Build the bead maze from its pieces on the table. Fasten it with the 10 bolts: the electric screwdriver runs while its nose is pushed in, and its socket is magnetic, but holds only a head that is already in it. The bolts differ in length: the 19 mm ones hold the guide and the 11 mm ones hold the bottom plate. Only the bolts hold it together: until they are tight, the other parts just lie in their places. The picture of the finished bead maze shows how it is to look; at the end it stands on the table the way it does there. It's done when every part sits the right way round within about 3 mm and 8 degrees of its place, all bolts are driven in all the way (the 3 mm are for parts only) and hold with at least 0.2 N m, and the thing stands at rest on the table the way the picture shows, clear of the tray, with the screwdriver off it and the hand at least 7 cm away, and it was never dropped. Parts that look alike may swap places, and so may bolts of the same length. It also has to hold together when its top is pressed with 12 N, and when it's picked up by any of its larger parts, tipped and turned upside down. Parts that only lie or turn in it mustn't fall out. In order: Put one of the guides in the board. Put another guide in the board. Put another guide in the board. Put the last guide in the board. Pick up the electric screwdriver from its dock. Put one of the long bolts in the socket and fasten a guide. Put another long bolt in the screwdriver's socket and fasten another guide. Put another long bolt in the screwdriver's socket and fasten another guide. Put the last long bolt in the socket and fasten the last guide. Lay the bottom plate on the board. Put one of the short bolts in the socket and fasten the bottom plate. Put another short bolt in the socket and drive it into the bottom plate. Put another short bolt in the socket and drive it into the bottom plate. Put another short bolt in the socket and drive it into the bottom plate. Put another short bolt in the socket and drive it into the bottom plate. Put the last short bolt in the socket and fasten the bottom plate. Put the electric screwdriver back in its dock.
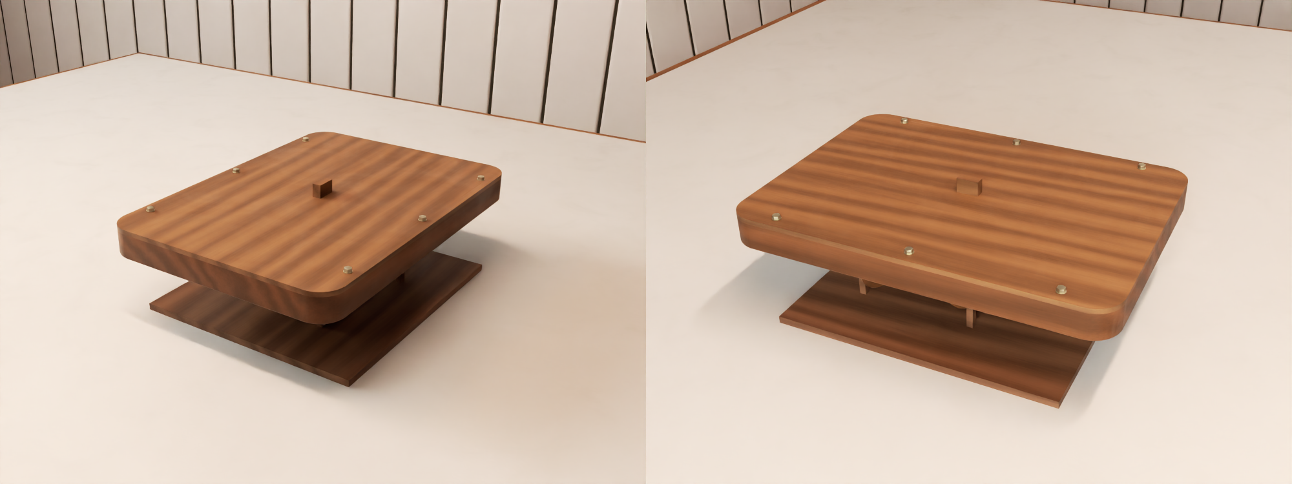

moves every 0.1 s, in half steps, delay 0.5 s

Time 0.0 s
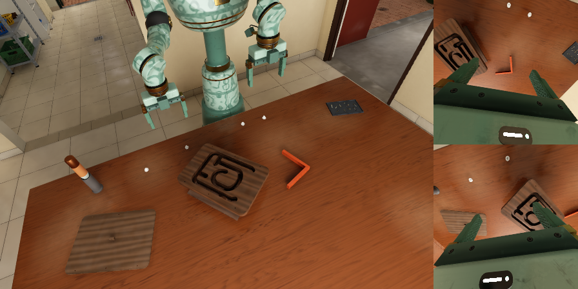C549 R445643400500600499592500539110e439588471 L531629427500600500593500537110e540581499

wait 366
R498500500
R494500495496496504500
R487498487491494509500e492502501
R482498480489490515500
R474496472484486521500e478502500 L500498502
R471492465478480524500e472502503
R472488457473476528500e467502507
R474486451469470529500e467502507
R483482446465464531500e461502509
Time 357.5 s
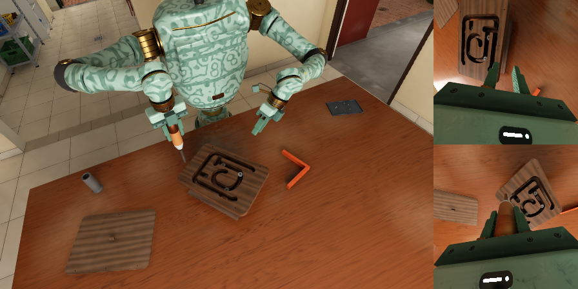C549 R450643382501600499586500552034e383591402 L520669402453587484559544567030e586639471

R467486511500496500500 L504518474485592469500
R486494505 L504518474490592475500e452504472
L506518476494592479500
L504518476496590482500
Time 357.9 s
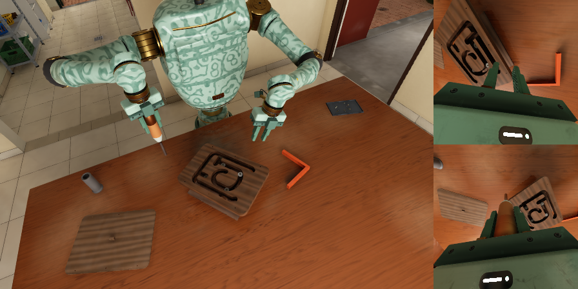C549 R432637388501600499581500559034e365593414 L522673396473596492596528502030e577637459

L502514478497580484500
L500510482497568486500
L501506486497554488500
L501504488499540492500
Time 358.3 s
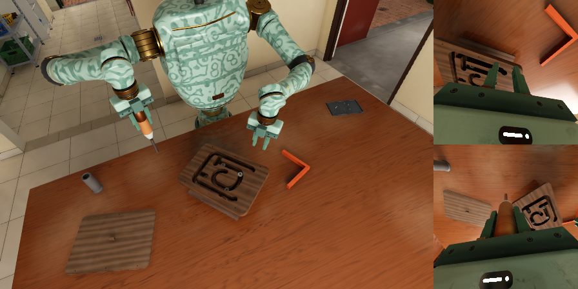C549 R427636389501600499579500561034e362594417 L523677391488599498579508439030e567636452

L501502494498524496500
L500500498
hold
hold
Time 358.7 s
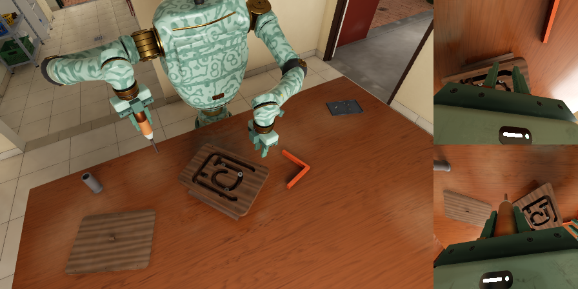C549 R427636389501600499579500561034e362594417 L523680387497600500544502410030e561636449

R500496502
hold
hold
B501496499
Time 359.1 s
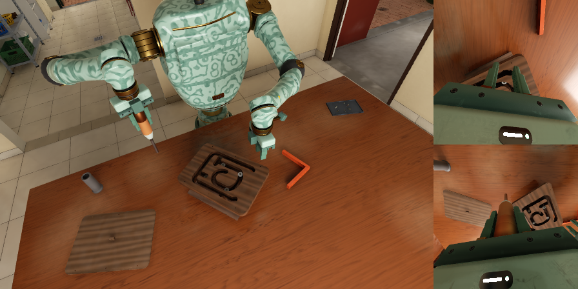C549 R427636389501600499579500561034e362594417 L523680385500600500530500405030e559636448

B502489496
B503481494
B504475492
B506468490
B507462488
B508456486
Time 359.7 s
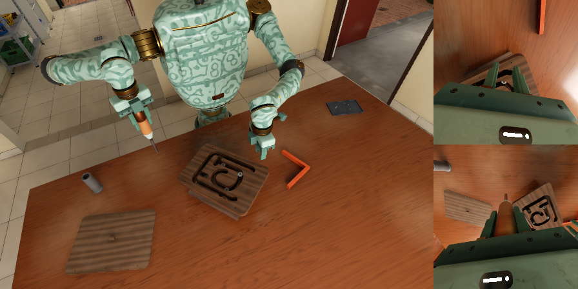C549 R426636388500600499580500560034e360594417 L522680384500600500530500405030e557636447

B508451484
B509446483
B510442482
B510440481
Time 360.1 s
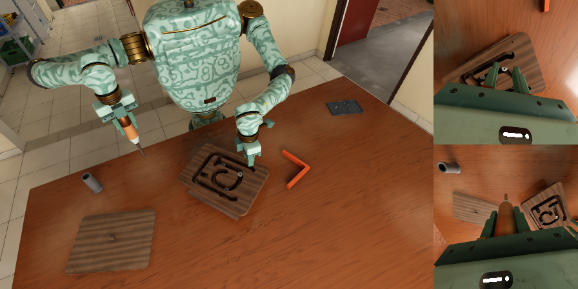C549 R411636382500600499581500558034e347594413 L507680376500600500527500404030e544636437

B511436480
B511435480
B511434479
B511434479
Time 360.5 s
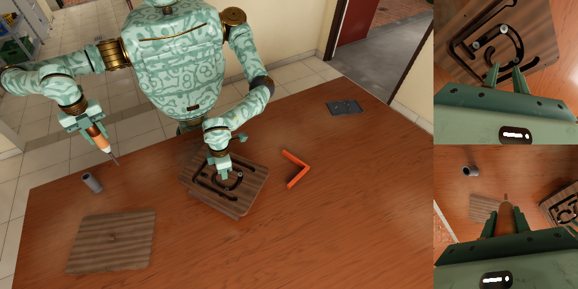C549 R389636375500600499584500555034e329594409 L485680365500600500523500403030e528636426

B511434479
B510437480
B510439481
B510443482
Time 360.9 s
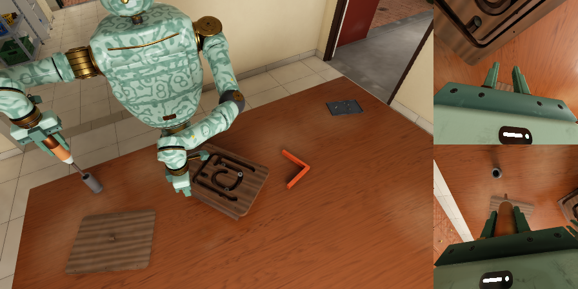C549 R354636364501600499587500549034e294594402 L449680348500600500517500401030e493636405

B509447483
L502498502500500500500 B509451485
L502498502 B508457487
B506462488
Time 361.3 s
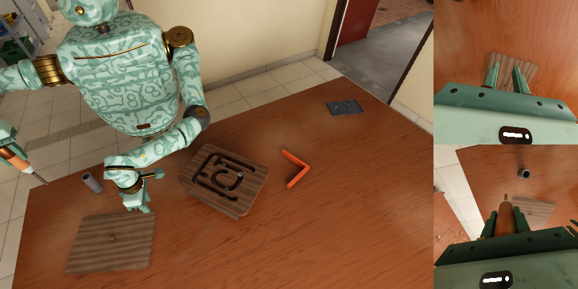C549 R323636358501600499590500544034e265594399 L417680336500600500511500401030e464636390

B505469490
B504476492
B503483494
B502490497
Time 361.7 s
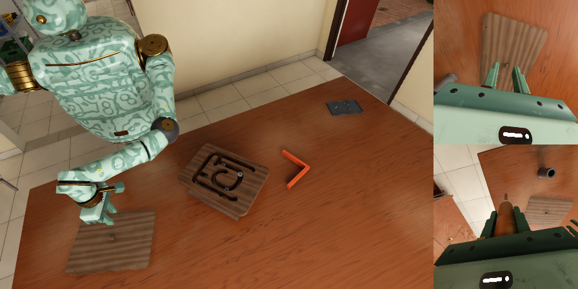C549 R298636353501600499592500540034e243594397 L391680327500600500506500400030e441636379

hold
hold
hold
hold
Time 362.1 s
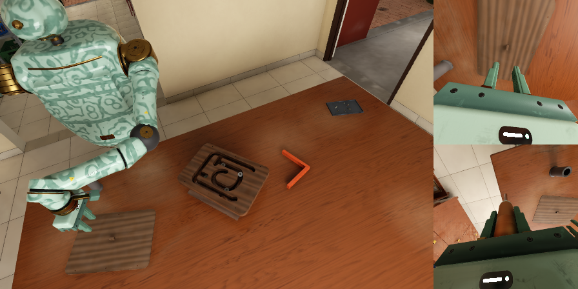C549 R286636352501600499593500538034e232594397 L379680324500600500504500400030e430636375

hold
hold
hold
hold
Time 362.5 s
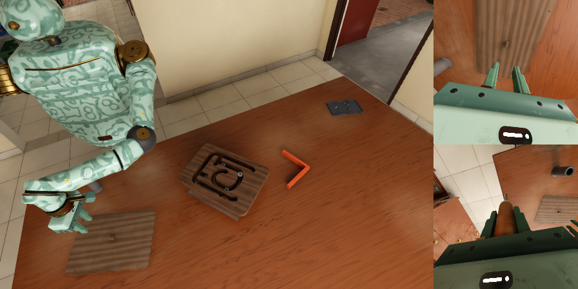C549 R285636352500600499593500537034e230594397 L377680323500600500504500400030e427636374

hold
hold
hold
hold
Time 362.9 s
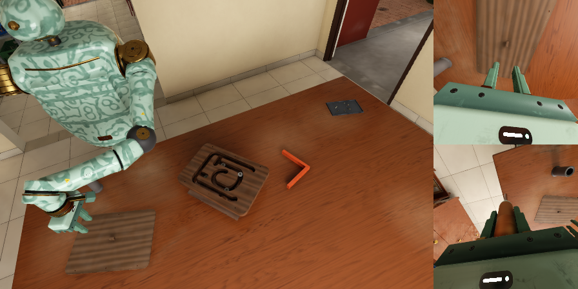C549 R285636352500600499593500537034e230594397 L377680323500600500504500400030e427636374

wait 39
L500500502500500500494
L504510502
L508526501
L512544501
L510558503
L510566503
L510570499
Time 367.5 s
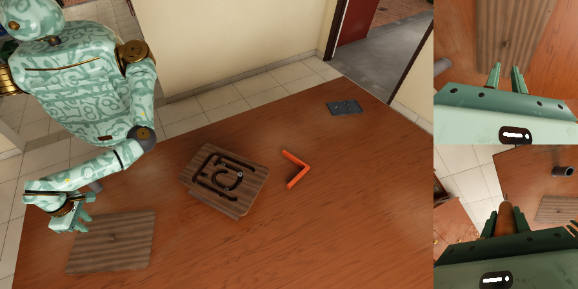C549 R285636352500600499593500537034e230594397 L377681323500600500504500400024e427636374

L514570497
L516564499498498500500
L516552503
L512540505
